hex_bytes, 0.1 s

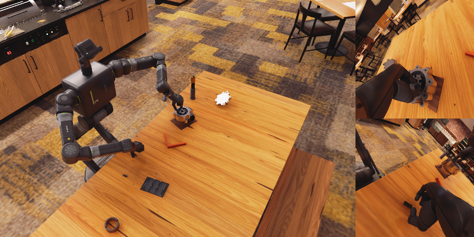R -299 1360 1146, 0 100 0, 35 0 94, 10, tips 17 29 106, 18 65 108, 7 44 74, -10 40 66, -21 39 60. L -21 1243 1457, -1 100 6, -100 -1 3, 0, tips 15 -35 124, 16 -57 126, 7 -44 64, -10 -42 57, -21 -41 52. Base. Camera 1383, -1 67 74, 100 2 0

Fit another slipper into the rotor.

800800800800800800E588008008008008008008008008008008008008008008008008008008007F5770FF2800800800800800800800800800800800800800800800800800800
